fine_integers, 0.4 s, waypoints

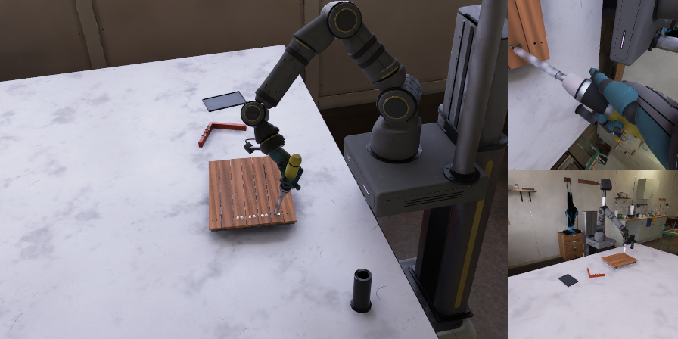R 401 159 922, 28 75 -59, -94 11 -31, 0, tips 57 80 65, 18 26 63, 4 24 52. Base. Camera 614 1220 1802, -10 -80 -59, -98 17 -6
40089,15911,92171,-16146,15585,4513,0,5664,7987,6540,1790,2572,6317,410,2361,5219,0,0,0

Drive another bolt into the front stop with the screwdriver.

42917,12371,93759,-14136,15779,7940,0,5445,8031,6663,1790,2470,5716,437,2660,4893,-2,15,0
